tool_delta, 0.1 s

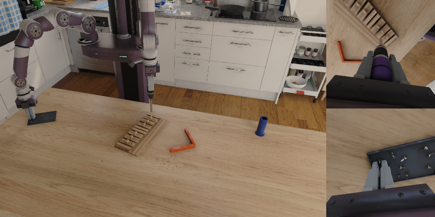R -747 858 1127, 2 100 -6, 98 -1 21, 8. L -64 627 1071, 0 100 0, -11 0 99, 36. Base. Camera 876, 0 58 81, 100 0 0

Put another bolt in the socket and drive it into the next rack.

R500500501500500500501 L500500499500500500490 B500500500
